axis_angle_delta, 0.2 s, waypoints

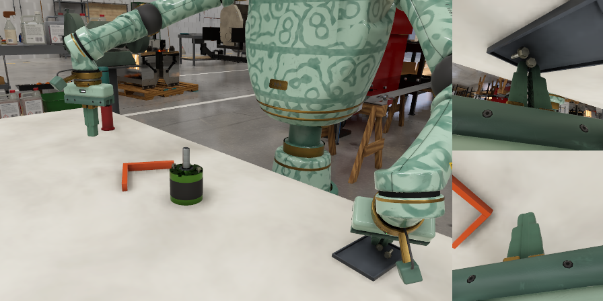R 545 -274 102, 0 0 -100, 52 -86 0, 0. L 333 394 20, -59 -32 -74, 48 -88 0, 4. Base. Camera 915 600 367, -66 -68 -33, -72 69 3

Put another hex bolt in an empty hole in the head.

right position: 0.0 0.0 0.0
left position: 0.1 0.0 0.3; rotation: 0.68 -0.71 -0.20 0.1; gripper: 0.0
